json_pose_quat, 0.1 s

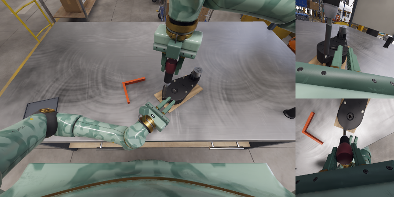R 436 -75 1009, 0 0 -100, -34 -94 0, 34. L 393 -95 861, 70 -71 -1, -71 -70 1, 13. Base. Head 0 60. Camera 162 0 1287, 50 0 -87, 0 -100 0
{"right": {"position": [0.436, -0.075, 1.009], "rotation": [0.001, -0.985, 0.172, 0.001], "gripper": 0.034}, "left": {"position": [0.393, -0.095, 0.861], "rotation": [0.273, 0.657, -0.272, 0.648], "gripper": 0.013}, "base": [0.000, 0.000, 0.000], "head": [0.000, 1.046]}

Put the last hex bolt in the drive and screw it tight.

{"right": {"position": [0.435, -0.075, 1.005], "rotation": [-0.001, -0.985, 0.172, 0.003], "gripper": 0.025}, "head": [-0.003, 1.044]}
